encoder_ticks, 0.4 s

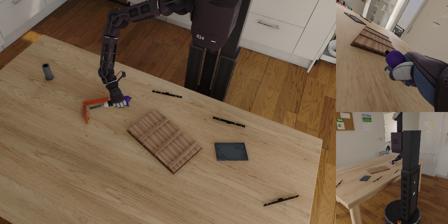R joints 39 66 -92 74 4 36 61, 391 -287 18, 5 38 -92, 69 66 31, 0, tips 31 55 86, 16 28 62, 5 27 61, -7 24 57, -19 27 49. Torso joints 727. Base. Camera 1189 255 1208, -58 -22 -79, -42 90 6
2492,2798,1003,2889,2089,2461,2747,0,31,55,86,16,28,62,5,27,61,-7,24,57,-19,27,49,727,0,0,2048

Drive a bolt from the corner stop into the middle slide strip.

2480,2757,1005,2806,2086,2497,2734,0,28,61,81,18,38,42,5,39,47,-8,37,47,-19,37,41,727,0,0,2048
